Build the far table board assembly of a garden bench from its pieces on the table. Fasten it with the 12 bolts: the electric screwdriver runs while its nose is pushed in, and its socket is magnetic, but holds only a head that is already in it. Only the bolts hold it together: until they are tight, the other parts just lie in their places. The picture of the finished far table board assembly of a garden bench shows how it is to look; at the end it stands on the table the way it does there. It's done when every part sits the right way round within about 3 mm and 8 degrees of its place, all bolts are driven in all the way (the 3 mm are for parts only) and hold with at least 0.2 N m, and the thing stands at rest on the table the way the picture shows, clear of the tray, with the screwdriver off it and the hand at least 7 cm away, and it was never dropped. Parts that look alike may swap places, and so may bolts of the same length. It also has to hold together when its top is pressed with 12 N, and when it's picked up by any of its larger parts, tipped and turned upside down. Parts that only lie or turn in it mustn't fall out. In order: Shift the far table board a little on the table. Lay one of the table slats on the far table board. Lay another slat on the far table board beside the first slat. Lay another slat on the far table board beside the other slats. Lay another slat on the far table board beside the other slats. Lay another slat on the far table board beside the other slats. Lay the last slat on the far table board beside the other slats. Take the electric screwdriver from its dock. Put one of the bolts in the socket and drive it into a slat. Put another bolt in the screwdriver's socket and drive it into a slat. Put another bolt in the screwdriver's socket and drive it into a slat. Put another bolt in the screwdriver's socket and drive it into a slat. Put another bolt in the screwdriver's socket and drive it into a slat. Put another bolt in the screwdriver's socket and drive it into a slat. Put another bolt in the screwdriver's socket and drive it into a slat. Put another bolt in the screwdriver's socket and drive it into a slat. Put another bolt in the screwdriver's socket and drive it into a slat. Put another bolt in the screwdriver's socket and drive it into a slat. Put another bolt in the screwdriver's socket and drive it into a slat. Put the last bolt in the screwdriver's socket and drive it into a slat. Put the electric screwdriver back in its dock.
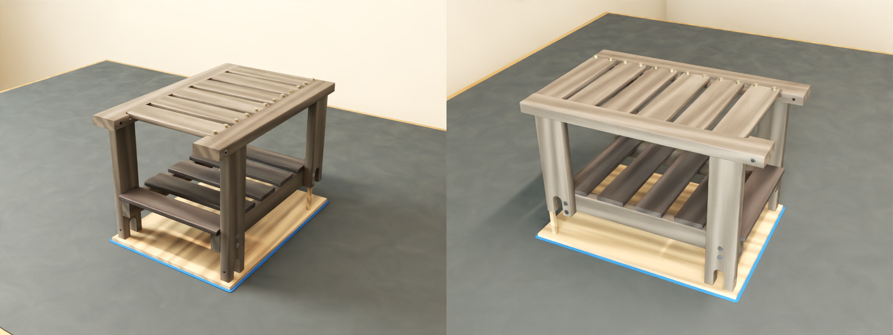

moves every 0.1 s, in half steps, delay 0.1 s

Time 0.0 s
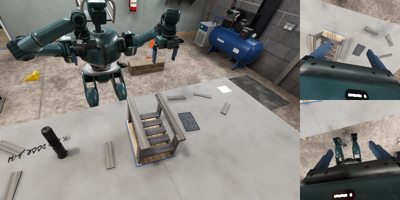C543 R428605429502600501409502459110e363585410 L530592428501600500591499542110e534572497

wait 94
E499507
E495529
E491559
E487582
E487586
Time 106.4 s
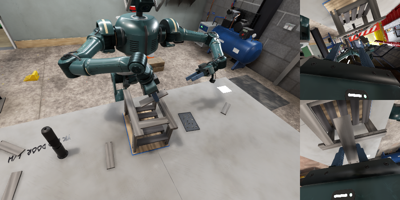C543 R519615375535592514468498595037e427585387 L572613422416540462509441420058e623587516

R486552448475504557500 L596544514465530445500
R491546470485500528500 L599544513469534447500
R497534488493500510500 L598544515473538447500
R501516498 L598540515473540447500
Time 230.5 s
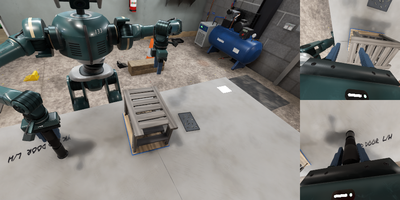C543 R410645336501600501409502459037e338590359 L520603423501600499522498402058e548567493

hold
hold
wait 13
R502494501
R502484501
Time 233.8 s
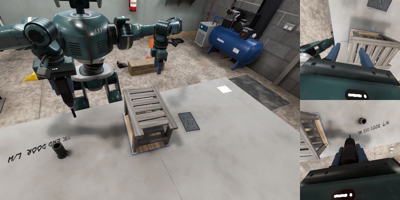C543 R432594357501600501409501459037e357558355 L520603423501600499522498402058e548566493

R561454554e558446517
R551458547
R540466538
R526476525
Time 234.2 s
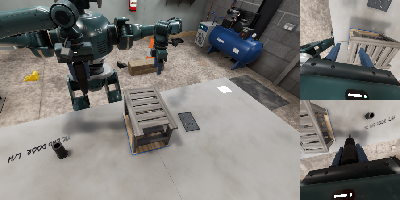C543 R445585368501600501409501459037e371548358 L520604423501600499522498402058e548566493

R513488515
R505494504
hold
hold
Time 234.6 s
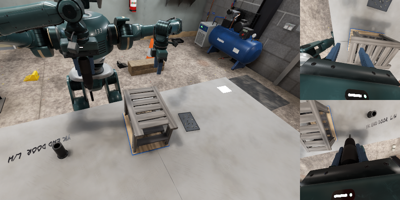C543 R448583371501600501409501459037e375546359 L520603423501600499522498402058e548566493

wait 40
B500502500
B500505500
B500508500
B500511500
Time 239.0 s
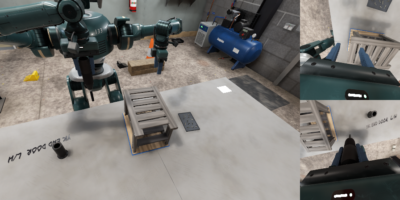C543 R448583371501600501409502459037e376546360 L520603423501600499522498402058e549566493

B500515500
B500518500
B500520500
B500523500
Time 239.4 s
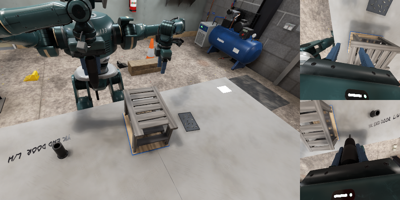C543 R454583374501600501409502459037e382546362 L526603426501600499522498402058e555566496

B500526500
B500528500
B500530500
B500532500
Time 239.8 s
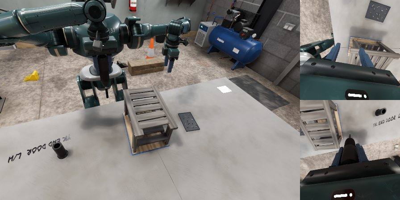C543 R464583378501600501409502459037e392546367 L537603431501600499522498402058e565566500

B500534500
B500536501
B500537501
B500538500
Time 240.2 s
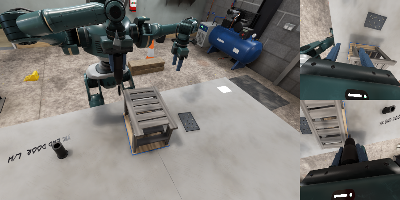C543 R478583384501600501409502459037e406546373 L550603437501600499522498402058e579566506

B500538500
B500538500
B500538500
B499538500
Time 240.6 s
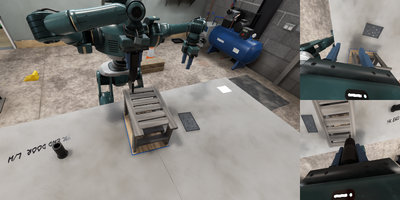C543 R494583391501600501409502459037e421546380 L566603444501600499522498402058e594566513

B499538500
B500537500
B500535500
R500498500 B500534500
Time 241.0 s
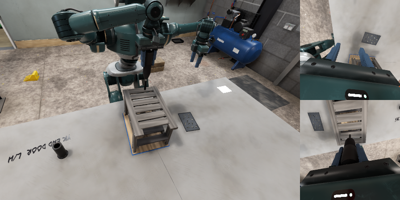C543 R509583398501600501409501459037e436546387 L581604451501600498522498402058e609566521

B500533500
B500531500
B500528500
B500526500
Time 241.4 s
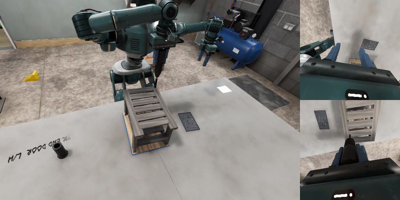C543 R522583405501600501409501459037e450546393 L594604457501600498522498402058e623566527

B500524500
B500521501
B500518501
B500515500
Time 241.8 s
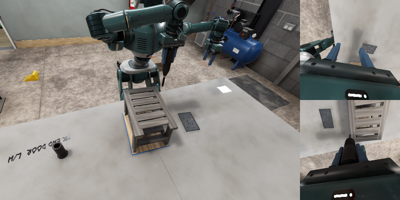C543 R532583409501600501409501459037e460546397 L604604461501600498522498402058e632566531

B500512499
B500508500
B500505500
hold
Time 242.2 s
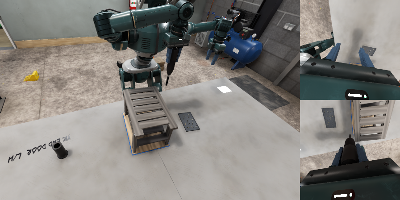C543 R537583411501600501409501459037e465546399 L609604464501600498522498402058e637566533

hold
hold
hold
hold
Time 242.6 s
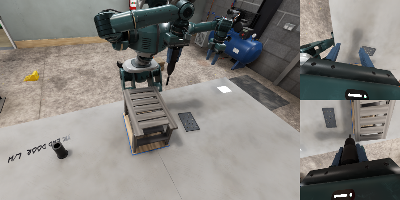C543 R537583411501600501409502459037e465546400 L609604464501600499522498402058e638566533

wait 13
L499502497500500500460
L496508489500502500460
L494518475500514500460
L489528460500534500467
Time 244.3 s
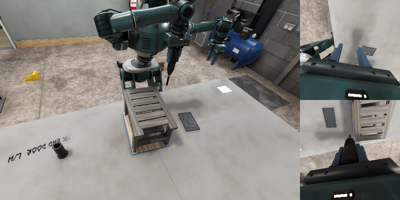C543 R537583411501600501409501459037e465546400 L609605462501600499520499402041e638565532

L487536450500556500500
L485540445500572500500
L483542444500582500500
L481542443498586499500e497486439
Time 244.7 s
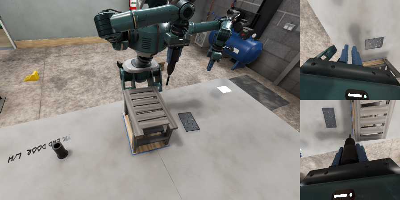C543 R537583411501600501409501459037e465546400 L606613452500600500475500403012e639562522

L481540443497586501500
L481538445497586501500
L481538445500586500500
L482538446500586500500e491500437
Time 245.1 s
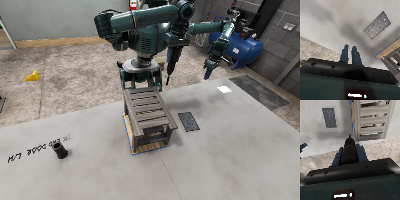C543 R537583411501600501409501459037e465546400 L602622441500600499421499439012e638560508

L482540446498586499500
L481540445498586499500
L481540443499586502500
L484540442499586502500e481514443
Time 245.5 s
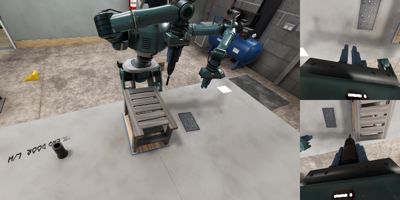C543 R537583411501600501409501459037e465546400 L599631429500600500400500501012e635562493

L485540445498586499500
L484540447498586499500
L483542449500584500500
L484542447500584500500
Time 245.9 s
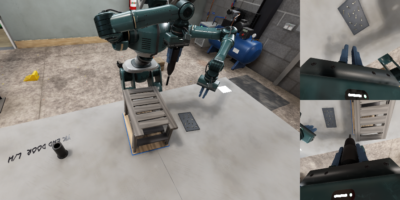C543 R537583411501600501409501459037e465546400 L597640416500600501421499562012e630566480

L486544448497584501500
L486552452497576501500
L489556460500558500500e472530459
Re500498500 L494554475500532500500
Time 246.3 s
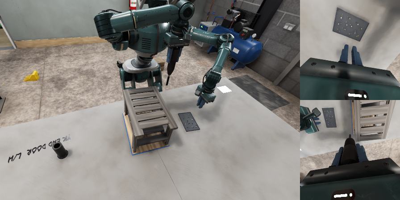C543 R537583411501600501409501459037e465546400 L595651405500600501469499595012e625574470

L498544490e490520487
L499526497498502499500
L499504497
hold
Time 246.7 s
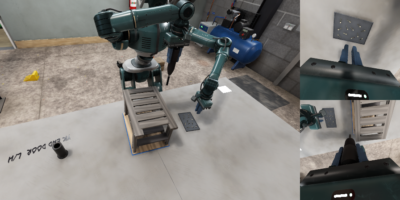C543 R538583411501600501409502459037e465545399 L594659402501600501478499598012e621578465

hold
L500500500
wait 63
L497502503500504500500
L490508507500514500500
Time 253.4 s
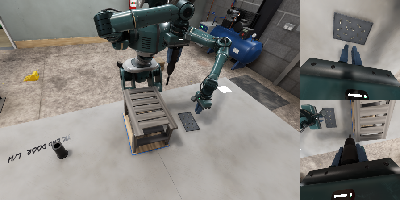C543 R537583411501600501409502459037e465545399 L594659402501600501478500598012e621578465

L484514511500530500500
L479520513500556500500
L475526513500574500500
L472530514500580500500
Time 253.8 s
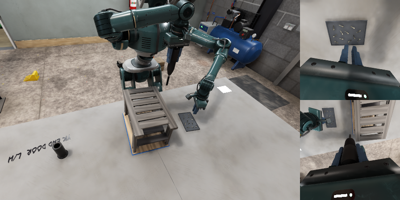C543 R537583411501600501409502459037e465545399 L590663404501600501510499599012e621580465

L474530515500582500500
L476530514500580500500
L480532511500568500500
L483538508500538500500
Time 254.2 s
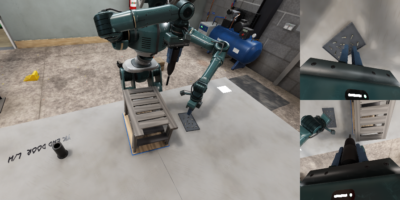C543 R537583411501600501409502459037e465545399 L584669405501600500565499576012e620584464

L489536506500512500500
L495522502500502500500
L499510502
hold
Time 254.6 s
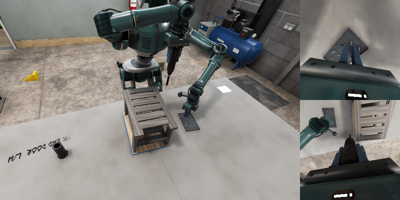C543 R537583411501600501409502459037e465545399 L582676406501600500573499568012e618587463

hold
hold
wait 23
L499502502500500500503
L500506504500500500503
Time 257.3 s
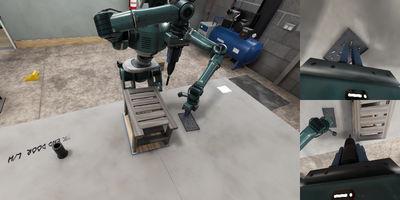C543 R537583411501600501409502459037e465545399 L582676406501600500573499568012e618588463

L500510504500498500495
L498510504
L498510504500496500500
L499510502
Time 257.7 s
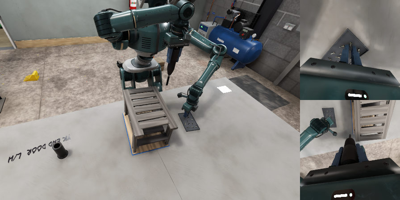C543 R537583411501600501409502459037e465545399 L582678407501600500572499569010e618589463

L500508500
L500506500
L500504500
L500504500
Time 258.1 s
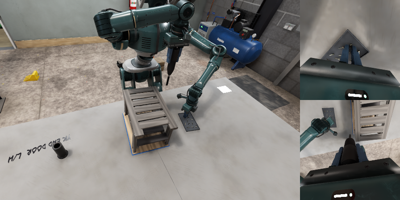C543 R537583411501600501409502459037e465545399 L582680407501600500571499570010e618590463

hold
L502502501
L502502501
L500500500
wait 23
L500498500500500500497
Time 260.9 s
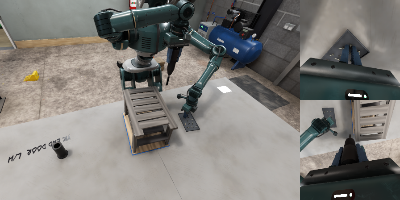C543 R537583411501600501409502459037e465545399 L582680407501600500571499570010e617590463

hold
hold
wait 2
L498500504
L495500506
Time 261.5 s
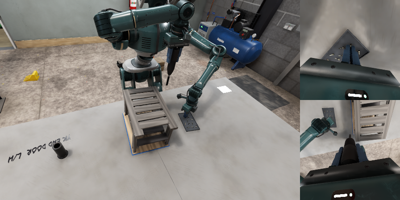C543 R537583411501600501409502459037e465545399 L582680407501600500572499570004e617590463

L496502505
L499504502
hold
L500502500500500500495
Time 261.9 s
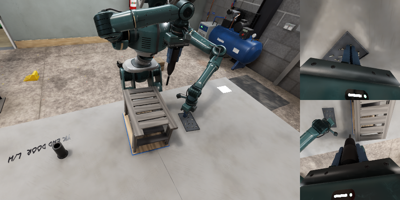C543 R537583411501600501409502459037e465545399 L581680408501600500572499570004e618590463

hold
hold
hold
hold
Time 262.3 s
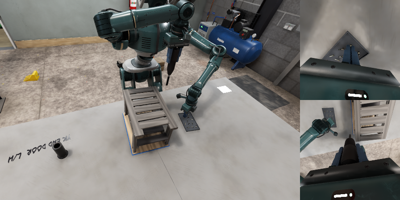C543 R537583411501600501409502459037e465545399 L581680408501600500572499570002e618590463

hold
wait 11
R505496502 L502498501
R514496508 L500490500
R528494515 L499472502
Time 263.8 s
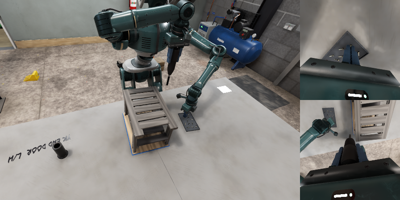C543 R538583412501600501409502459037e465545399 L582680408501600500572499570002e618590463

R541490521 L498454505499498502500
R543490521 L491440509495488515500
R538496519 L482428512490472533500
R525502513 L475426517487458549500
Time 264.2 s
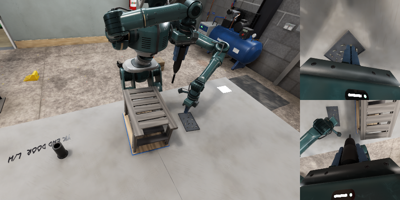C543 R547582416501600501409501459037e474544401 L580669409493600497566506575002e622585466

R510504507 L470426517488452560500
L465426519491450568500
R498500499 L464424521496450573500
L463422523503456576500
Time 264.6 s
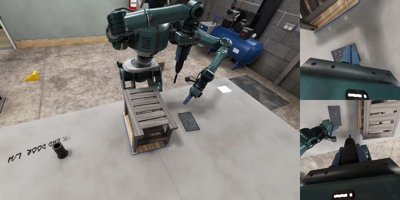C543 R549582417501600501409502459037e477544402 L574653415453586479525535590002e634586486

L463422523507460578500
R500498500 L461420520512464580500e511528568
L457420518516470582500
L448428509517478580500
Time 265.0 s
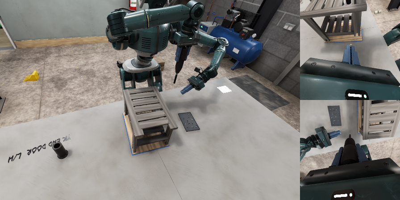C543 R549583417501600501409502459037e476544402 L565637420421550465477528593002e638591504

L438440501518484578500
L439464490514490557500
L446490484508496530500
L463502485
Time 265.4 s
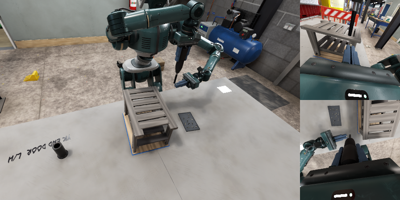C543 R549583417501600501409502459037e477544402 L552627420409513460460502591002e636603507

L482502492501500503500
L493500497
hold
L498500499
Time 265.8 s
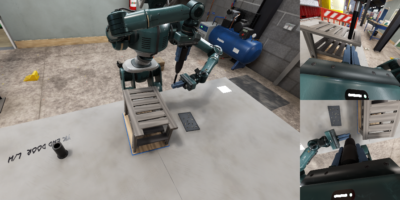C543 R549583417501600501409502459037e477544402 L548628418409511460460500591002e634606504

hold
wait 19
R499498502
R498506505
R496512509
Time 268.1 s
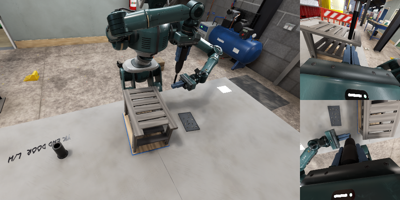C543 R549583417501600501409501459037e477544402 L548628418409511460460500592002e634606503

R494516508
R495516506
R497512503 L499498502
R499508502
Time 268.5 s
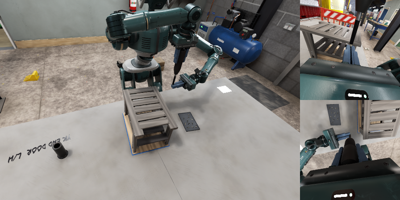C543 R548587419501600501409502459037e476546401 L548628418409511460460500592002e634606503

R500506500
R502508501
R502508501
R500508500
